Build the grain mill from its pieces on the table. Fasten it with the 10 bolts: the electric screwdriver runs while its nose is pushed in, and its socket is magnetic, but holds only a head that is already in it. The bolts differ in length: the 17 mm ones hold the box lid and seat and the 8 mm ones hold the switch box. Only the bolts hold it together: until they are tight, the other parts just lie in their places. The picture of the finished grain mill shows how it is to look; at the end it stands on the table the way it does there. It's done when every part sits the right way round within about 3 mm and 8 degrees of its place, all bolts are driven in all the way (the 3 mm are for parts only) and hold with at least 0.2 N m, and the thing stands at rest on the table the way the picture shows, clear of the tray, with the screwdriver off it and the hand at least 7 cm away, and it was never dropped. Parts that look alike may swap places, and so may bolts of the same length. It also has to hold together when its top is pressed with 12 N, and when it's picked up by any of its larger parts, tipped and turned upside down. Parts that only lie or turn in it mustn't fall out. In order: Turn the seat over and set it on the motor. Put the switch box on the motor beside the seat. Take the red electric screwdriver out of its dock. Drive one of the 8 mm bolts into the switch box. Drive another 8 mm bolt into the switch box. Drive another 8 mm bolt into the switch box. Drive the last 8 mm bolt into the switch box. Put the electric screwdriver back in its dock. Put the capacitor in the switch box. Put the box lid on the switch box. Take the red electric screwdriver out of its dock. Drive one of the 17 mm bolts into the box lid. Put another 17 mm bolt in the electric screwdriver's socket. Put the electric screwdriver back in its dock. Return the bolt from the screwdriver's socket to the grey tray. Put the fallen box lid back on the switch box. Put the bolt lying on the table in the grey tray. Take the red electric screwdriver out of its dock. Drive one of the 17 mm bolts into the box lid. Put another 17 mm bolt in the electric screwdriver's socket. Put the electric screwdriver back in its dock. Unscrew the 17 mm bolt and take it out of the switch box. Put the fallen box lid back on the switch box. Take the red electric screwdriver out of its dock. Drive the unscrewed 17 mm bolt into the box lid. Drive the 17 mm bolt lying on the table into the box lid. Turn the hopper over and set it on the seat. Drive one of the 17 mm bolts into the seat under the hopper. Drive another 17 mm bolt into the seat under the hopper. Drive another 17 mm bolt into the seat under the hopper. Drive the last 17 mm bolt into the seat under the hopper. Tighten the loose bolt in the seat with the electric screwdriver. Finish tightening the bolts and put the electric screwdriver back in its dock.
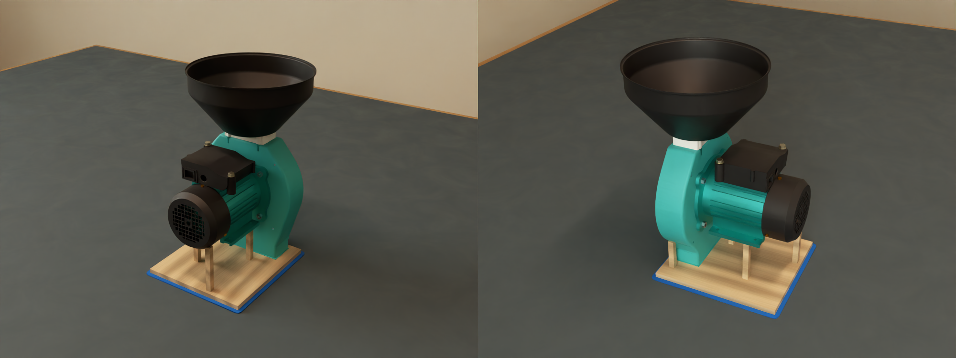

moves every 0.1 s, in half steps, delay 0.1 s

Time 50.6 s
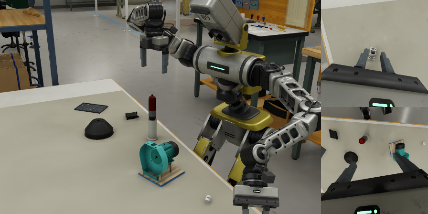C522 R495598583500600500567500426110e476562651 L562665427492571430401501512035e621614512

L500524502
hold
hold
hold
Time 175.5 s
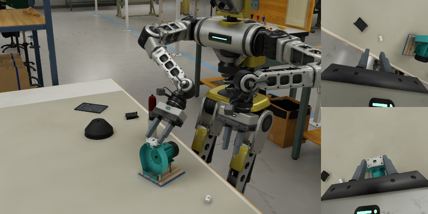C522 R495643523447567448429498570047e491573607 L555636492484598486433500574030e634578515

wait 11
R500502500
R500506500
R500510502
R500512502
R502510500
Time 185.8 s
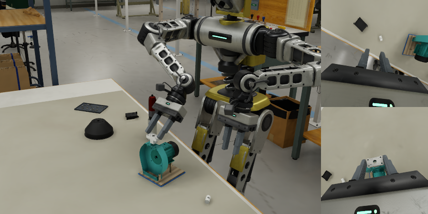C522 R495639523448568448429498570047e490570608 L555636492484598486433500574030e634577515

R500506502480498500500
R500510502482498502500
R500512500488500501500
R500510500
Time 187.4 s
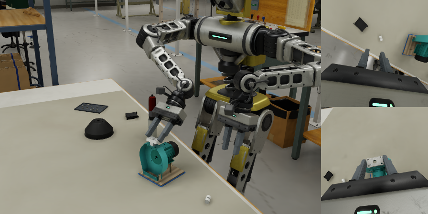C522 R495642524448565444428502569047e489572608 L555636492484598486433500574030e634577515

R498504498506502501500
R498504498504500500500
R500502496
hold
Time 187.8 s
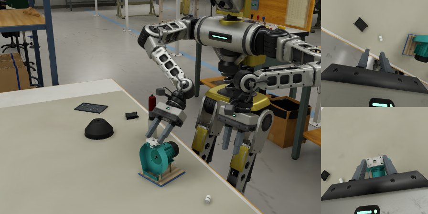C522 R495643524448567447428499569047e490573607 L555636492484598486433500574030e634577515

R498500498500500502500
hold
hold
hold
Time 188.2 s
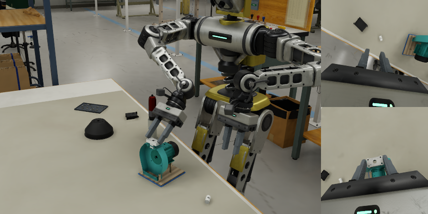C522 R495643524448567447428499569047e491573607 L555636492484598486433500574030e634577515

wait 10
R498502498
R498506498
R498510498
R498510498
R500508498
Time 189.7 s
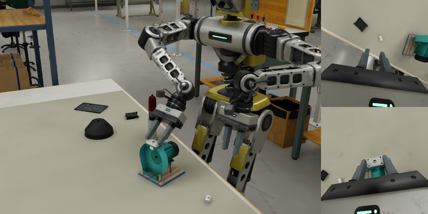C522 R495645523448567447428499569047e491574607 L555636492484598486433500574030e634577515

R500510498
hold
R500508500
hold
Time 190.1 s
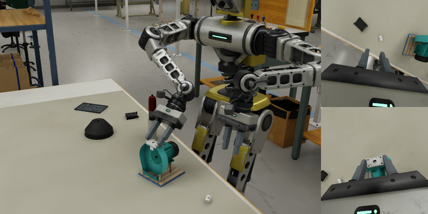C522 R495645523447566447428498569047e491574607 L555636492484598486433500574030e634577515

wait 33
R500506500
R500504500
R500500500
R500494500502500498500
R500486500
R500480500
R500480500502500498500
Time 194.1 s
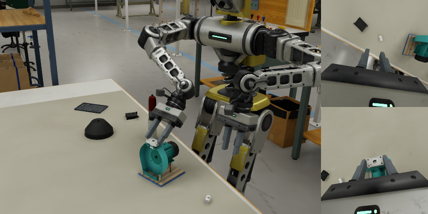C522 R495642523448567447428499569047e490572607 L555636492484598486433500574030e634577515

R500482500
R500484500
R502490500500498500500
R500496500
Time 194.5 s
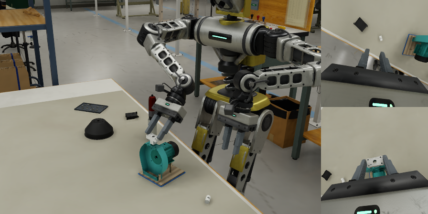C522 R495639523449568448428499569047e490570608 L555636492484598486433500574030e634577515

R500498500
hold
hold
hold
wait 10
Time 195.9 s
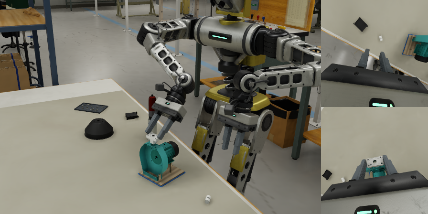C522 R495639523449568448428499569047e489570608 L555636492484598486433500574030e634577515

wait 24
R500502500500500504500
R500504500498500514500e517498488
R502506500496500521500
R502508498496500519500
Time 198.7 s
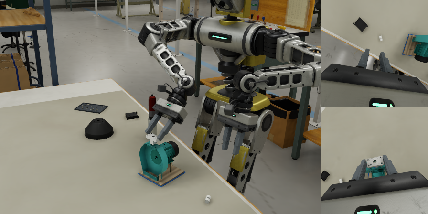C522 R495639523443562447428493569047e492570606 L555636492484598486433500574030e634578515

R502510498497500510500e505522495
R500510500
R500508502e496518502
R502508502
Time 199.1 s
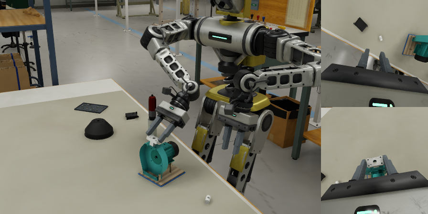C522 R495641523440559445428491569047e493573605 L555635492484598486433500574030e634577515

R504508502
R508508501
hold
R508506499502498496500
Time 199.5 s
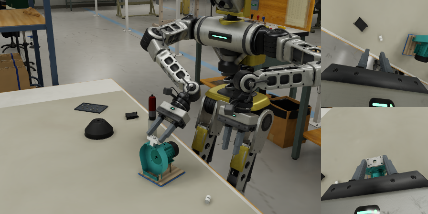C522 R496641524439558446429490569047e493575605 L555636492484598486433500574030e634577515

R506506497501498492500
R504506498501498488500
R502508498501498488500
R500508498503498488500
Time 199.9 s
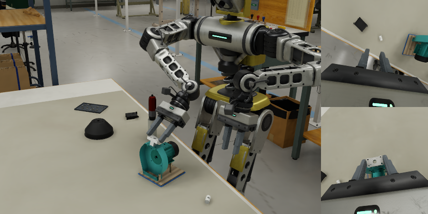C522 R496641524443562446428494569047e492574606 L555635492484598486433500574030e634577515

R500510498503500488500
R498512496501500490500
R498514496
R496514496501498494500
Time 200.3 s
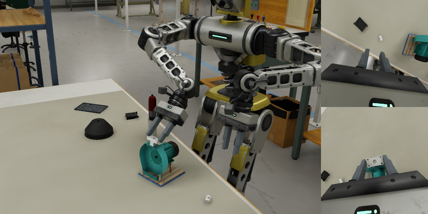C522 R496641524446565446428498569047e490574608 L555635492484598486433500574030e634577515

hold
hold
hold
hold
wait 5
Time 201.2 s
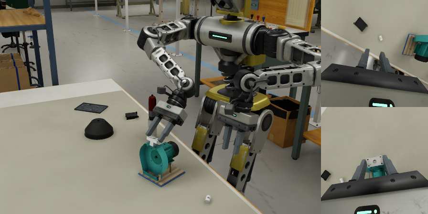C522 R495641523447565446428499569047e489574608 L555635492484598486433500574030e634577515

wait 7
R498512498
R498510498
R498504498
R498496498
R498490498
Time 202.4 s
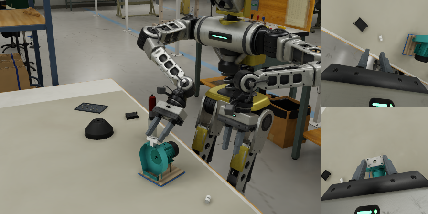C522 R495641523448566446427499569047e489574608 L555636492484598486433500574030e634577515

R498486500
R498488502
R500492500
hold
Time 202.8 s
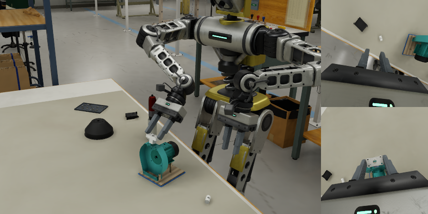C522 R495639523448566446427499569047e489572609 L555635492484598486433500574030e634577515

hold
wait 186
R500500500502500498500
R500500500503500494500
R498500498507500489500
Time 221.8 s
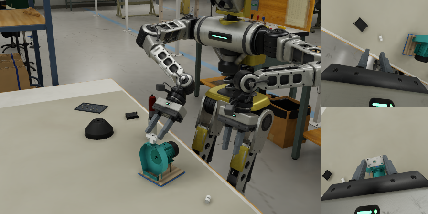C522 R495639523449568447427499569047e488572609 L555636492484598486433500574030e634577515

R500500498510500485500
R502502500512498480500
R500502500514498478500
R498502500514498478500
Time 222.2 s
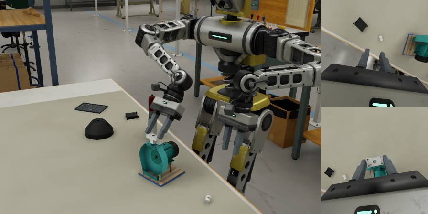C522 R495639523459578452427503568047e487572610 L555636492484598486433500574030e634577515

R500502500512498480500
R502504500510500485500
R500508500507500491500
R500512500
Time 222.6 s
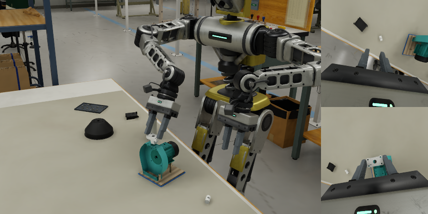C522 R495640523470586459427507568047e486573610 L555636492484598486433500574030e634577515

R498510500
R496506500
R494504501
R492504501
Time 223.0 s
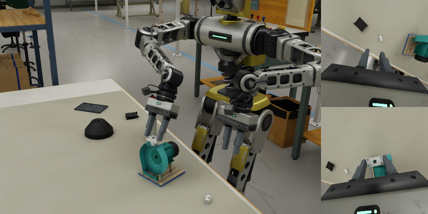C522 R495641523471587459427507568047e486574611 L555635492484598486433500574030e634577515

R494504501500502504500
R496506500501502506500
R498504500499500510500
R498504500499500510500
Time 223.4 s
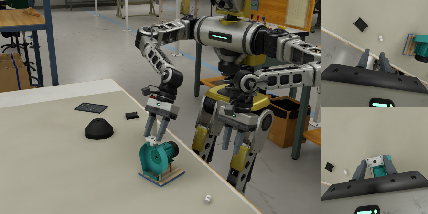C522 R494642523469586460427506569047e487574610 L555636492484598486433500574030e634577515

R500506500501500510500
R500508500501500510500
R502508500
R502510502500500504500
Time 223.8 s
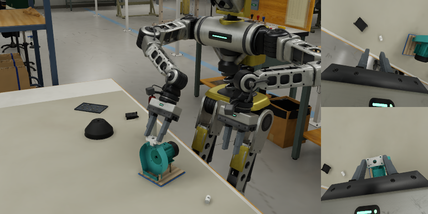C522 R495641523462583459427500568047e489574609 L555635492484598486433500574030e634577515

R502512502500500504500
hold
hold
hold
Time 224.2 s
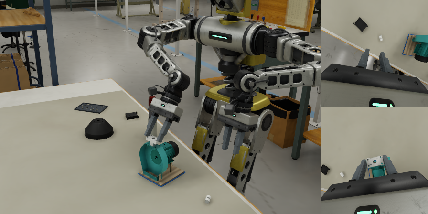C522 R495641523459582459427498568047e489574608 L555636492484598486433500574030e634577515

hold
hold
hold
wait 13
R502504502
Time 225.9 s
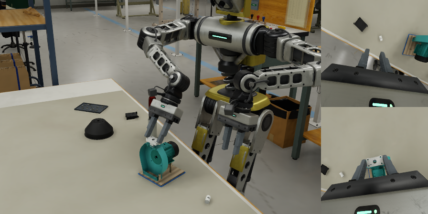C522 R495643523460582459427498568047e489574608 L555636492484598486433500574030e634577515

hold
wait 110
R502496502
R502492502
R502488500500500498500
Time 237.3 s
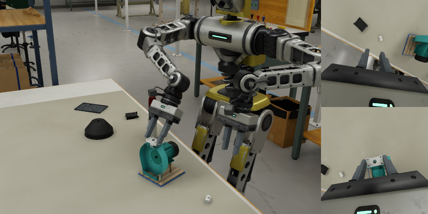C522 R495643523460582459427498568047e489574608 L555636492484598486433500574030e634577515

R502486500500500496500
R502490502501500492500
R500498500500500486500
R498502498500500486500
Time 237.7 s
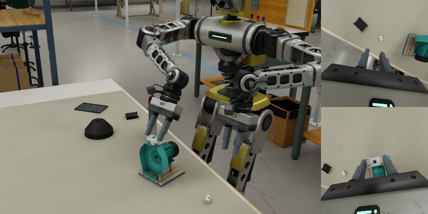C522 R495641523465585459427503569047e488574609 L555636492484598486433500574030e634577515

R498504500499498488500
R498506500499500494500
R498508500
R498508500
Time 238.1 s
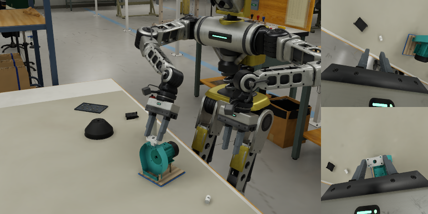C522 R495641523470586459427507568047e486575611 L555635492484598486433500574030e634577515

R494510499
R492510499
R490510499
R490510499500500504500
